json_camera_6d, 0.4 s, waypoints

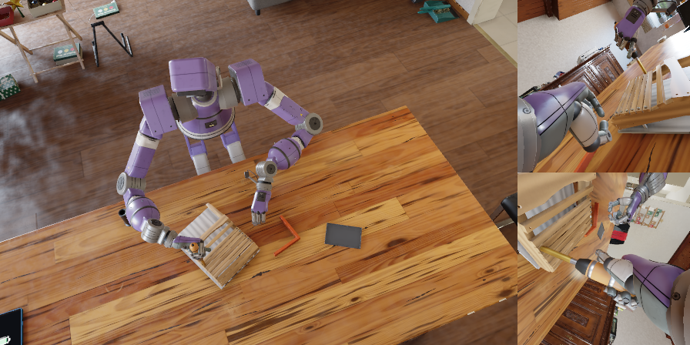R -203 338 1508, 48 87 -15, 86 -43 26, 0, tips 66 96 78, 21 32 75, 5 28 62, -11 28 52. L -7 204 1688, -1 85 52, 19 -51 84, 2, tips 18 -34 106, 18 -60 108, 7 -43 74, -10 -40 66. Base. Camera 2397, -7 -53 -84
{"right": {"position": [-0.203, 0.338, 1.508], "rotation": [-0.164, 0.252, 0.954, 0.863, -0.431, 0.263], "gripper": 0.000, "thumb": [0.066, 0.096, 0.078], "index": [0.021, 0.032, 0.075], "middle": [0.005, 0.028, 0.062], "ring": [-0.011, 0.028, 0.052]}, "left": {"position": [-0.007, 0.204, 1.688], "rotation": [-0.981, -0.111, 0.157, 0.192, -0.507, 0.840], "gripper": 0.002, "thumb": [0.018, -0.034, 0.106], "index": [0.018, -0.060, 0.108], "middle": [0.007, -0.043, 0.074], "ring": [-0.010, -0.040, 0.066]}, "base": [0.000, 0.000, 0.000]}

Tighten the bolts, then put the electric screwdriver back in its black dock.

{"right": {"position": [-0.203, 0.338, 1.508], "rotation": [-0.165, 0.252, 0.954, 0.863, -0.431, 0.263], "gripper": 0.000, "thumb": [0.064, 0.095, 0.080], "index": [0.021, 0.031, 0.069], "middle": [0.006, 0.030, 0.059], "ring": [-0.011, 0.030, 0.050]}, "left": {"position": [-0.007, 0.204, 1.688], "rotation": [-0.981, -0.111, 0.157, 0.192, -0.507, 0.840], "gripper": 0.002, "thumb": [0.018, -0.034, 0.106], "index": [0.018, -0.059, 0.108], "middle": [0.006, -0.043, 0.074], "ring": [-0.010, -0.040, 0.065]}, "base": [0.000, 0.000, 0.000]}
